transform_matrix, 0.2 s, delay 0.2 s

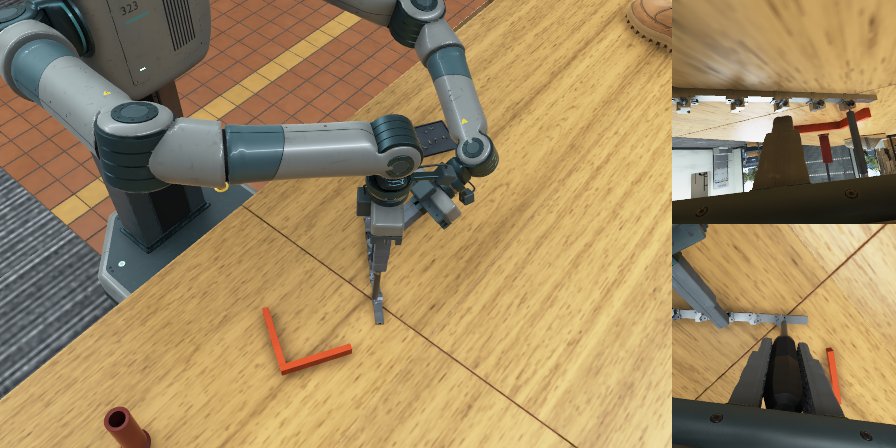R 732 -64 161, 0 -1 -100, 62 -79 1, 29. L 663 22 45, -29 -80 -53, 94 -34 0, 0. Base. Camera 1058 -569 1020, -39 47 -79, 76 65 0
right matrix: 0.785 0.619 -0.004 0.732 0.619 -0.785 -0.013 -0.064 -0.011 0.008 -1.000 0.161; gripper: 0.029
left matrix: 0.178 0.940 -0.291 0.663 0.497 -0.342 -0.798 0.022 -0.849 -0.002 -0.528 0.045; gripper: 0.000
base: 0.000 0.000 0.000

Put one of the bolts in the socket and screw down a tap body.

right matrix: 0.785 0.619 -0.003 0.733 0.619 -0.785 -0.008 -0.063 -0.007 0.004 -1.000 0.160; gripper: 0.019
left matrix: 0.178 0.940 -0.291 0.663 0.497 -0.341 -0.798 0.022 -0.849 -0.002 -0.528 0.045
